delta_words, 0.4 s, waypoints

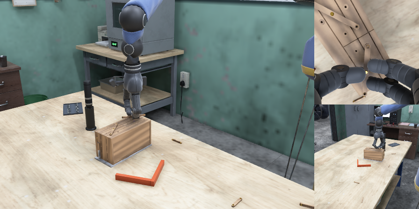R -88 459 1052, -1 100 3, -27 -4 96, 1, tips 0 -13 158, 15 10 160, -15 11 160. Base. Camera 593, 0 37 93, 100 0 0

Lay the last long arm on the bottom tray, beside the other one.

R down 14 cw 1 close 1t500504498i500497498m500497499 B500500500
